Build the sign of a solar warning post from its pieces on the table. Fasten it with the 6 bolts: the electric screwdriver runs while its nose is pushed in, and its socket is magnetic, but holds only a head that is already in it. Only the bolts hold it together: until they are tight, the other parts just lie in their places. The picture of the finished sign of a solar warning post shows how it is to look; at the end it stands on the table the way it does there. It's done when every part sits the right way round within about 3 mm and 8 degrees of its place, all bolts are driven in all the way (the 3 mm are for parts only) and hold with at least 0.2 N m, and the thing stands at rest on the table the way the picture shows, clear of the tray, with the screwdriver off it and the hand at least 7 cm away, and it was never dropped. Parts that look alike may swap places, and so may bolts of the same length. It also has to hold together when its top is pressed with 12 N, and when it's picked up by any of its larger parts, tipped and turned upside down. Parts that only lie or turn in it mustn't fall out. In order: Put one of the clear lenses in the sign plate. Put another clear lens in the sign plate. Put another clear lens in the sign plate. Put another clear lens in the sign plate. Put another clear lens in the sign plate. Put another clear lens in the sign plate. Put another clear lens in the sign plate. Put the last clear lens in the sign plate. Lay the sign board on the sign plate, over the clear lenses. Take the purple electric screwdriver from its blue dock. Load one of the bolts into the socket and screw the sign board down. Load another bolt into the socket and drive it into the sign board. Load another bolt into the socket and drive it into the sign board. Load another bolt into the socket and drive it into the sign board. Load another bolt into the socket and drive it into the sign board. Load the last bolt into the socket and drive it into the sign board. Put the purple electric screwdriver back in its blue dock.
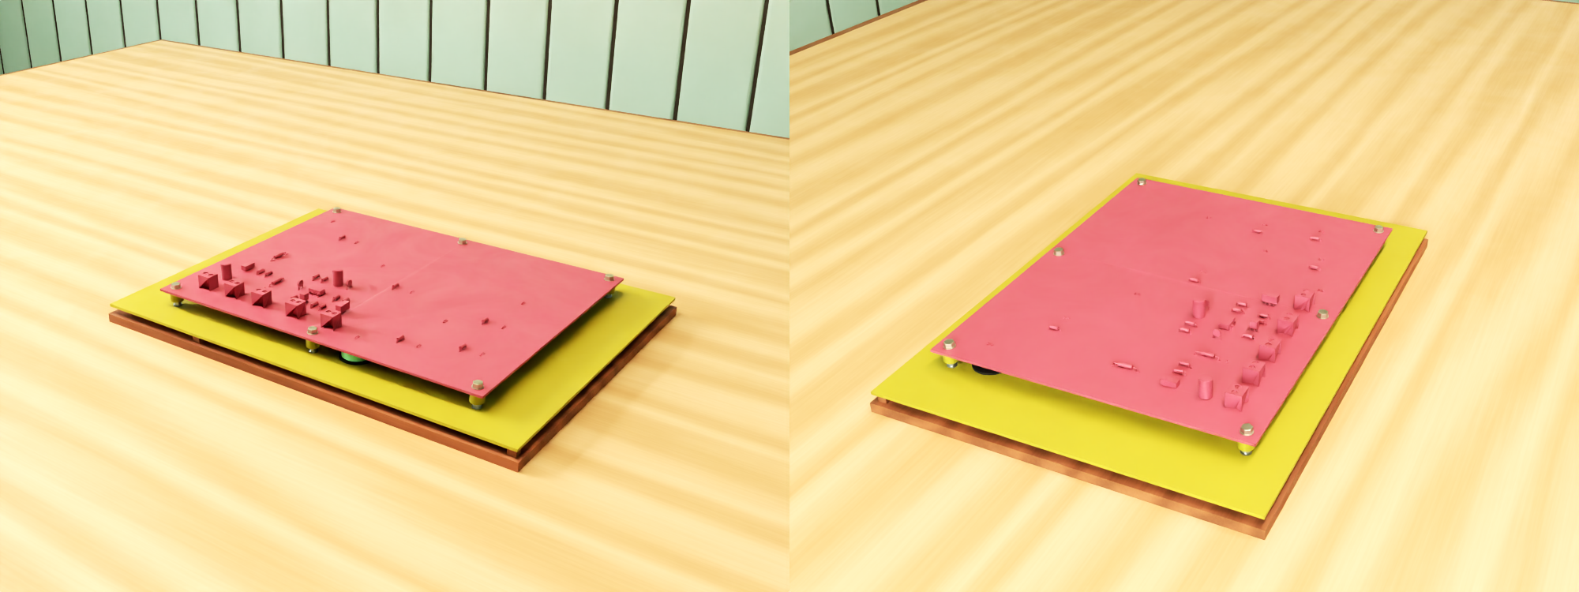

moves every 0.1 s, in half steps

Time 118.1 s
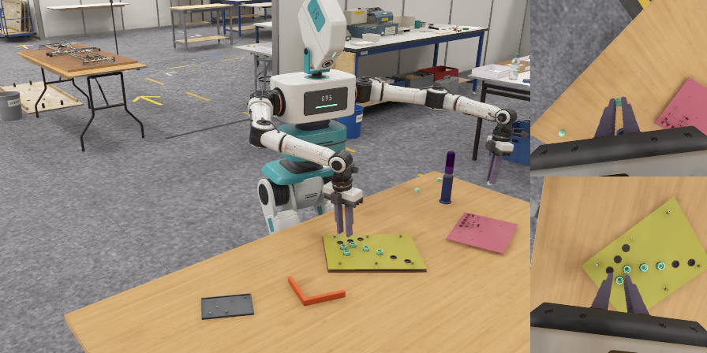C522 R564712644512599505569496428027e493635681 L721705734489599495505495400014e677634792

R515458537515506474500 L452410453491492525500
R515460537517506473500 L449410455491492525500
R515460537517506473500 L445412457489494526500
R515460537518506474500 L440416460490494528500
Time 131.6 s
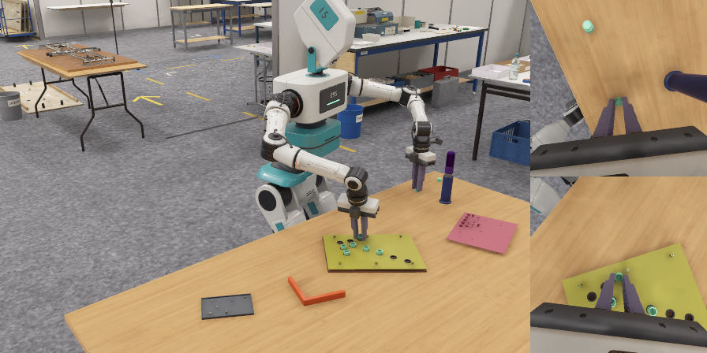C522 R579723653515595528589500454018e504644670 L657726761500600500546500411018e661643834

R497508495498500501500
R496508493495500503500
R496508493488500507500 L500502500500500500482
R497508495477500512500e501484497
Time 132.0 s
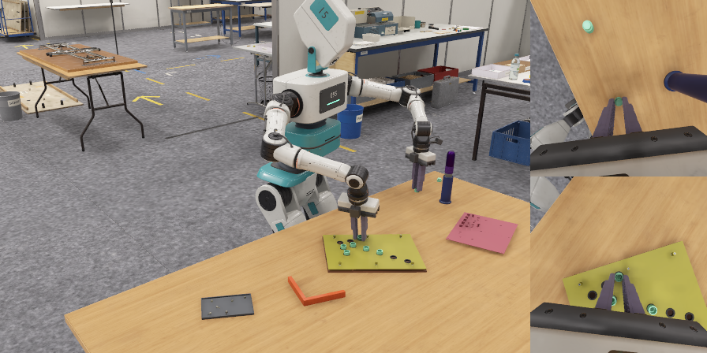C522 R578723653511597522589500454018e504643670 L657726761500600500546500411018e661643835

R499506498472500515500
R500506500472500515500
R500506500475500513500
R501506502480500509500
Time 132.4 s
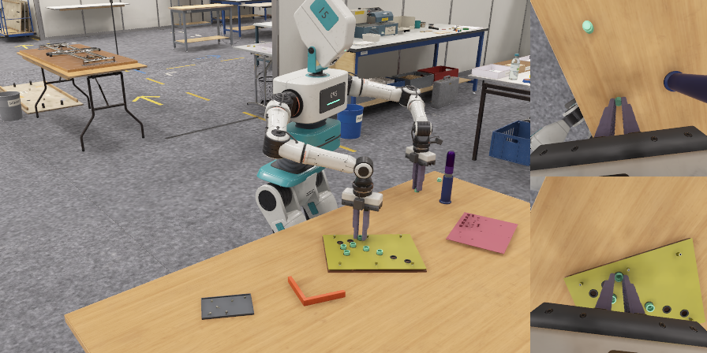C522 R579723653501600501589500454018e506640669 L657726761500600500546500411014e661643835

R501506502489500506500
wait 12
R500506500500500500514
R500506500500500500508
hold
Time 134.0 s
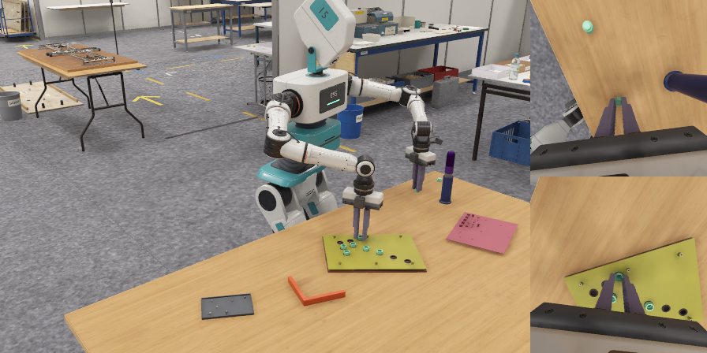C522 R579723653499600499589500454018e507640669 L657726761500600500546500411014e661643835

hold
hold
hold
R501490502 L500492500
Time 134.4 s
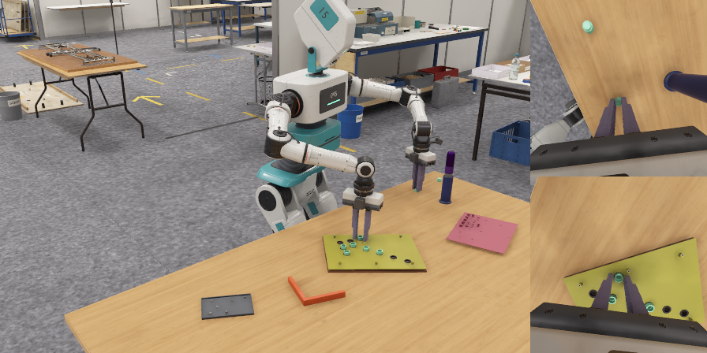C522 R579724653499600499589500454026e507641669 L657726761500600500546500411014e661643835

R501470502502500499500 L500474500e503480501
R507458512506502494500 L496458493494498506500
R518458533516504487500 L486454487484494513500
R529462550523502483500 L480460484478492519500
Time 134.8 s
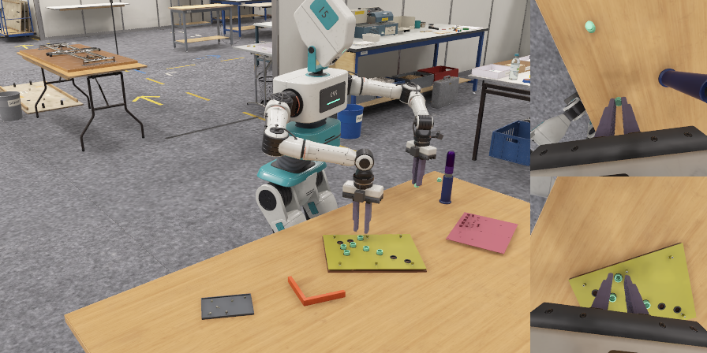C522 R580717657504600505588499453026e505638669 L655718760495600494548497412014e661640838

R534468555528502480500 L477468483476490519500
R535476556530504479500 L476476481476490522500
R533476557528504480500 L475476479474492523500
R534476559528504480500 L478474480474492523500
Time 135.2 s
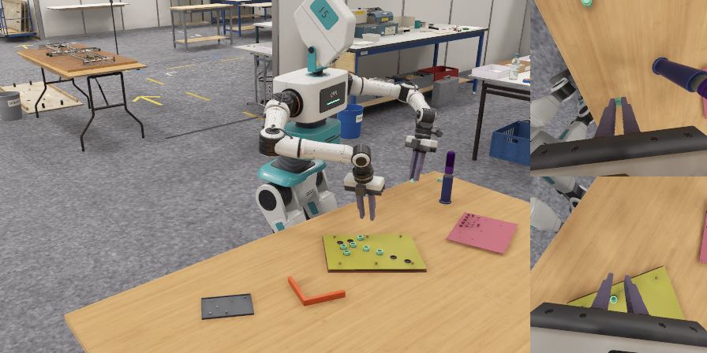C522 R588710669519595525587496450026e502639669 L650712755480595475555490417014e661641847

R533476557530504479500 L477474483477492524500
R530476556530504479504 L477474483477492524500
R530476556530502479500 L479472482475492525500
R530474556530502479505 L479472482475492525500
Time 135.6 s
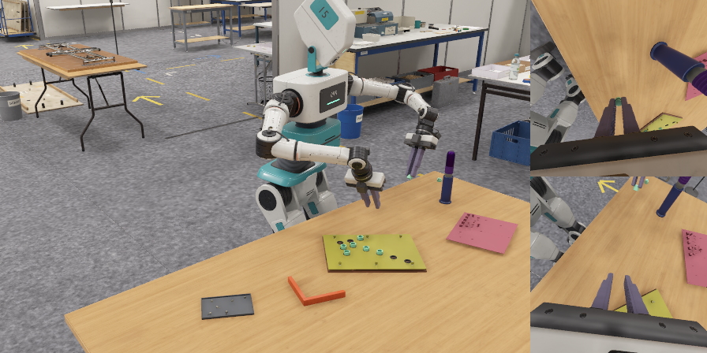C522 R595705682534583544584494447026e500641670 L645706751466583456563486423014e659645855

R532474555530504479500 L480474484477492526500
R530472556529504482508 L480474484477494526500
R530472556529502482500 L482472483477494526500
R530472556531502481500 L480472484477494526500
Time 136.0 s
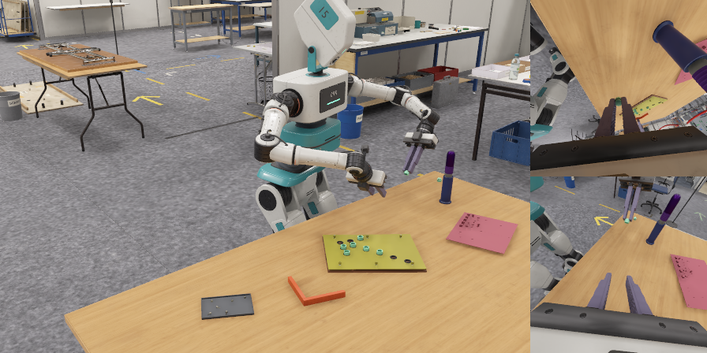C522 R602699695546565560582494443034e498645671 L640699747454566441570486430014e657649861

R529472555530502479500 L478470485477494526500
R529470555530502479500e502520504 L478470485477494528500
R529470555531502481500 L478470485477496528500
R529470555531502481505 L480470484478496527500
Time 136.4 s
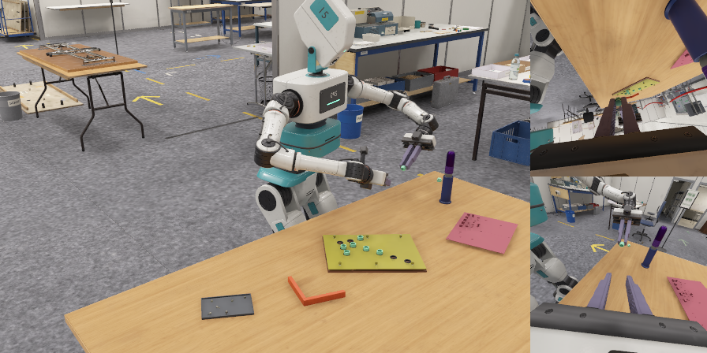C522 R609692707555542572581496441034e499650672 L636693744445544429575489435014e654656864

R530468552531502481500 L481468485478496527500e488526504
R530468552529500482500 L480470488478498527500
R529470550529500482500 L480470488478498527500
R527474551529500482505 L480470488478498527500
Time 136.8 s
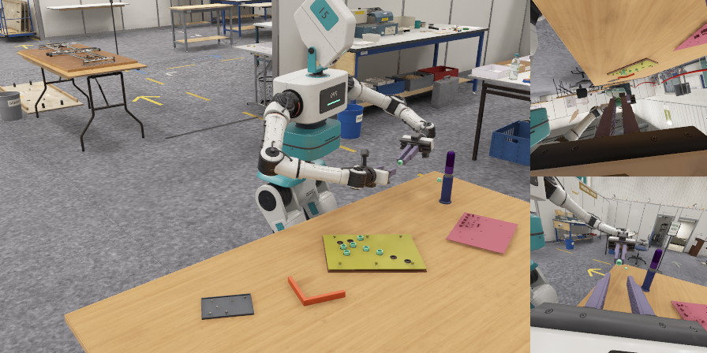C522 R616685719560517579580498440039e502659674 L631686741440520423578495438014e651663865

R528476553525502484497 L482470487480498527500
R530482552519502490500 L482476483484498520500
R530490547511500494500 L479486477491500512500
R527498538504500498507 L482494480497500506500
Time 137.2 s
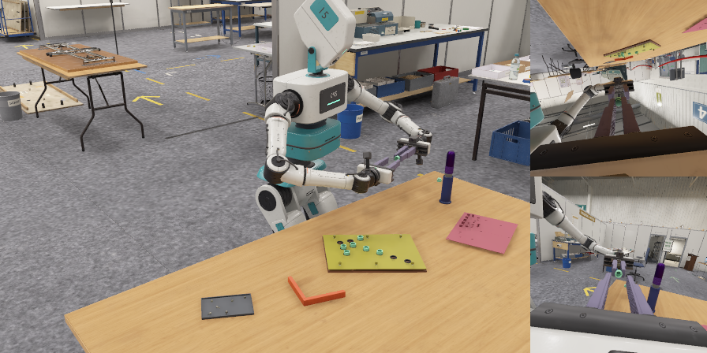C522 R622681731561500579579500439036e507667678 L627680737439501421579500439014e647670862

R522502529e523504501 L490500490
R515500519
R507500510 L500500500
hold
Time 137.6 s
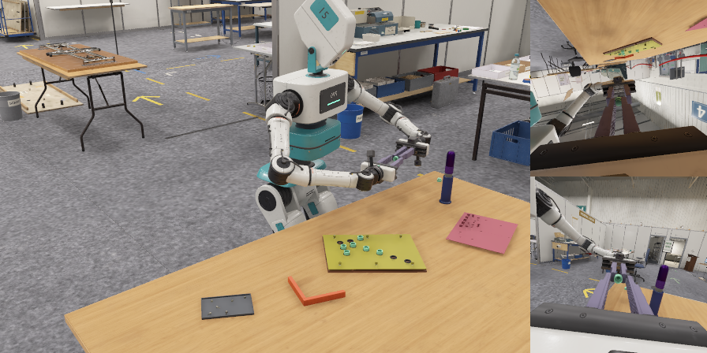C522 R626681735561500579579501439036e511668678 L626680736439500421579501439014e647671861

hold
R499500498499500498464
hold
hold
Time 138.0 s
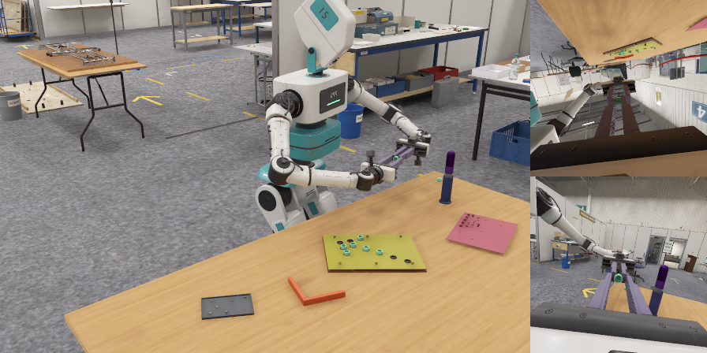C522 R626681735561500579579500439022e511668678 L626680736439500421579500439014e647671861

hold
hold
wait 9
L500500500498500501514
L500500500498500501512
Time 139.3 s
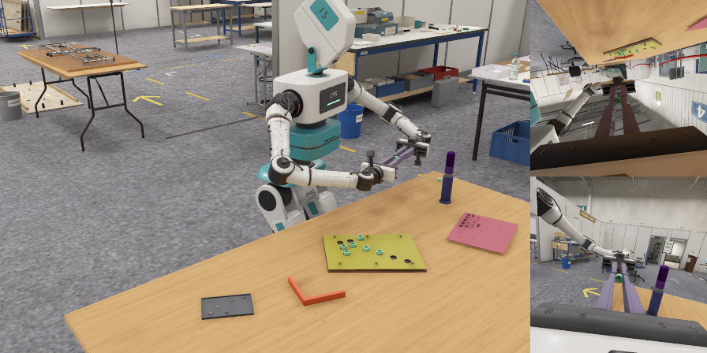C522 R626681735561500580580500439019e511668678 L626680736439500421579500439014e647671861

hold
hold
R497500499 L502500504
R488502486 L513502516501500497500
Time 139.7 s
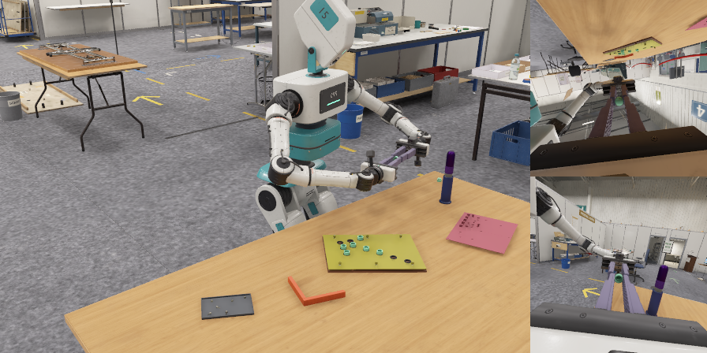C522 R626681735561500579579500439019e510668678 L626680736439499421579500439026e647671862

R474504469497500504500 L527504529504500495500
R461516448487498509500 L537512535509500488500
R455526433476496515500 L541518535515502478500
R451530426471496518500 L542524532520502473500
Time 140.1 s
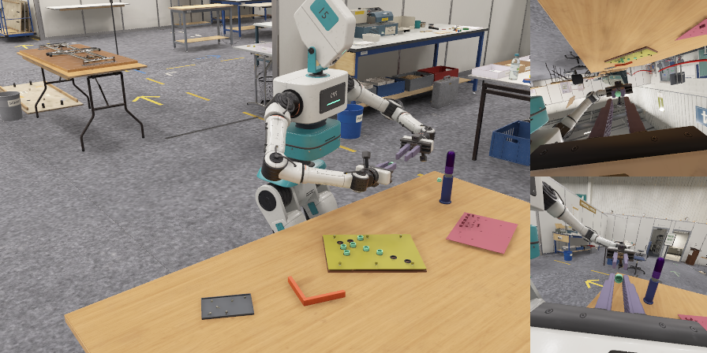C522 R618684724560511579580499440019e504661675 L633683743439511421579497439026e649665866

R450532424469496519500 L542526532522502473500
R450534424469496519500 L540526536522504473500
R449534425469496519500 L542524536522504473500
R448534424469496519500e482458492 L544526535522504473500
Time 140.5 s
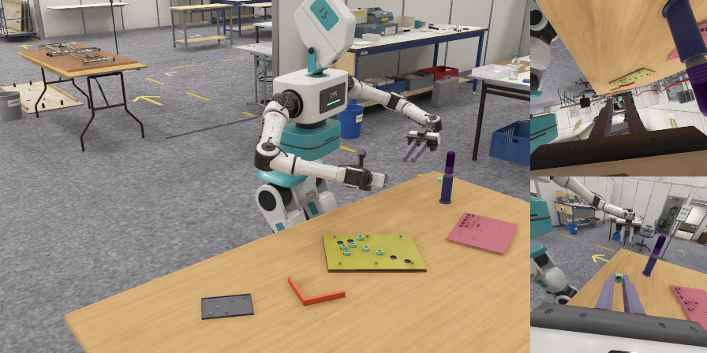C522 R606692707554538575582497442019e498652673 L643689751443536426576491436026e652656869

R449534421468496521500 L544526535522504473500
R449534421468496521500 L544526535523504474500
R449534423469496519500 L547524536523504474500
R449536423469496519500 L545524537522506473500
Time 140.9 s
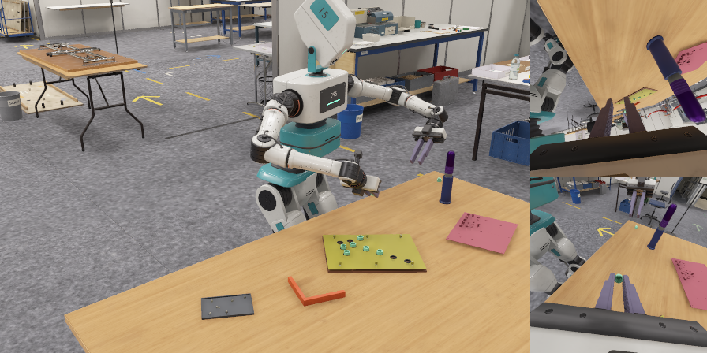C522 R595699689545562564584496445019e495645672 L653694759450559436572487432026e654650870

R449536421470496521500 L544524535522506473500e511472494
R449534421470494521500 L547526536524506473500
R447532422468494521500 L548524538525506475500
R447530422468496521500 L547522536523508476500
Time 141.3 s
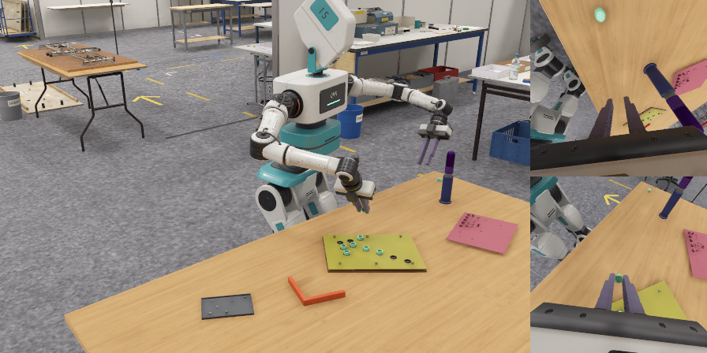C522 R583707671531581549586497450019e495642671 L663700767462578451566485426026e656645868

R446528420470496521500e503484496 L548522538523508476500
R449532421472494520500 L547524536523508476500
R455536429474494519500 L548524535525508475500
R471542454482496512500 L547522536525510475500
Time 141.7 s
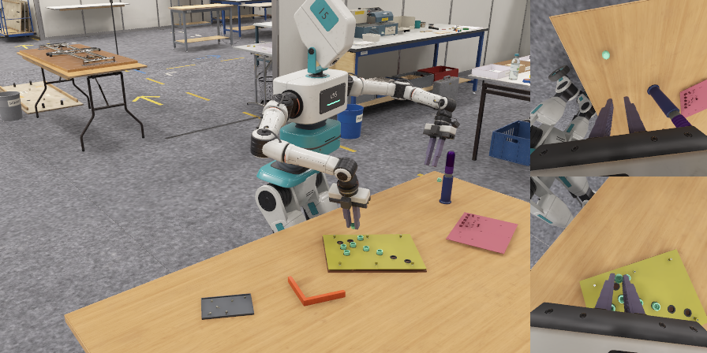C522 R571714654517594531588500453019e496640670 L674705776475591468558488419026e658642864

R487540480 L546518539523510476500
R497524495498500501500 L549518540524508478500
R500508500 L548518538527508479500
L545520537527508479500
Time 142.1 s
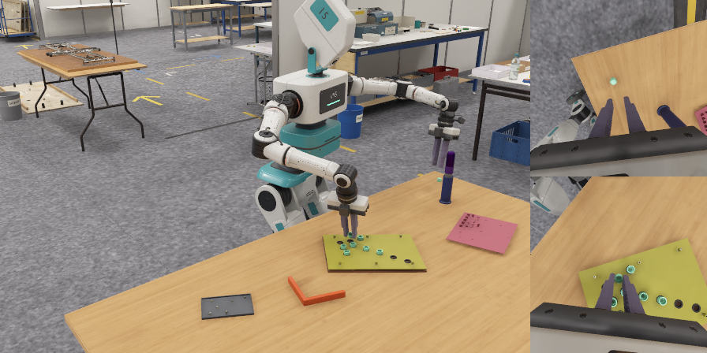C522 R570720651514595528589500454019e497641671 L685709784489599488550495414026e659640860

L540522536523508479500
L527526524513506486500
L513530511506502494500
L505522504504500498500
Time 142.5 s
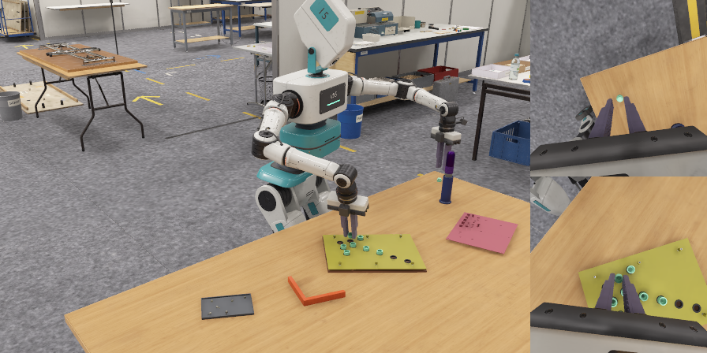C522 R570720652514595528589500454019e496641671 L691715790499600500547500412026e660641858

hold
hold
hold
hold
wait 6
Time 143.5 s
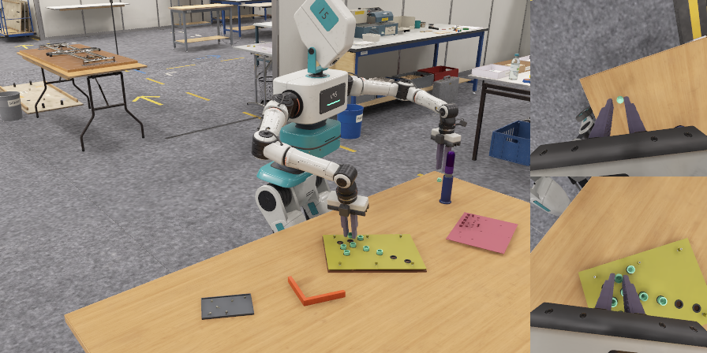C522 R570720652514595528589500454019e496641671 L691716790500600500547500412026e660641858

L500502500500500500492e500492500
R500508500 L496512497
R500518500 L494524492
R502518499 L491534491
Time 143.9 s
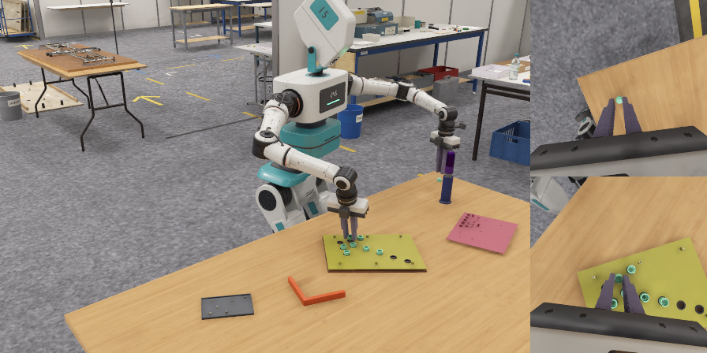C522 R570722651514595528589500454019e497641671 L690720789500600500547500412018e660641857

R502510499 L492536493
R499506498 L494532497
L496524497
R498506496 L500512500
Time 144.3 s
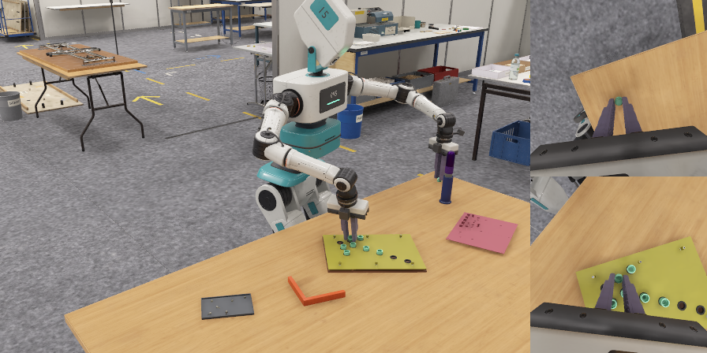C522 R570723651515595528589500454019e498642671 L689726788500600500547500412018e659644856

R497508495 L502504499
R496508493495500503500
R496508493491500505500 L500500500500500500482
R499506498484500509500 L500500500
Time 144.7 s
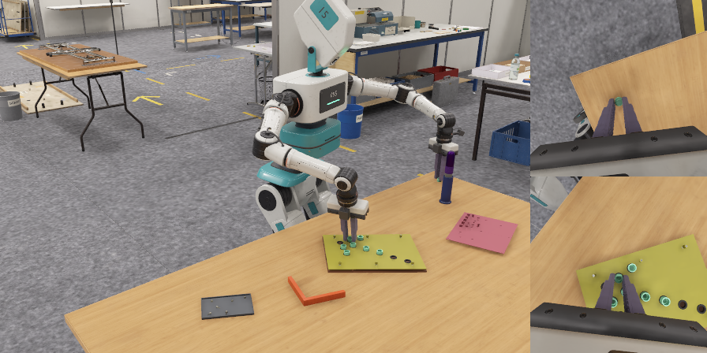C522 R569723651512596524589500454019e497642671 L689726788500600500547500412016e659644856

R499506498475502513500
R500506500472502515500
R500506500472500515500
R500506500478500510500
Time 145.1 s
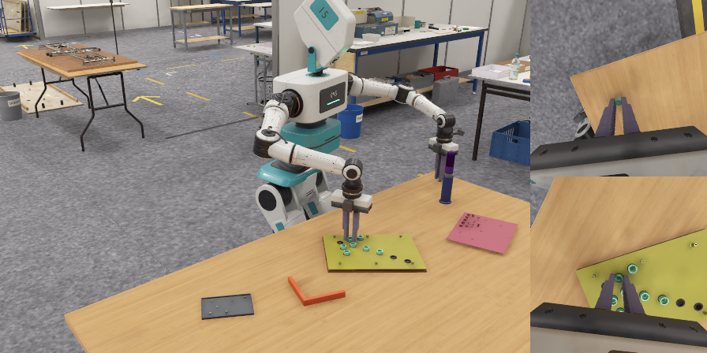C522 R570724651501600503589500454019e498640670 L689726788500600500547500412014e659644856

R500506500485500506500
hold
hold
hold
hold
